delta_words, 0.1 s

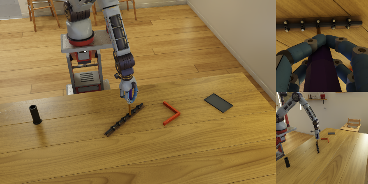R -38 980 1105, 8 100 3, 63 -8 77, 0, tips 21 0 143, 18 9 146, -18 4 143, -18 -5 145. Base. Camera 1125, 0 64 76, 100 -1 0

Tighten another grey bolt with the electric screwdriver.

R down 6 away 1 tipaway 0t497518488i500463475m500471480r500534476
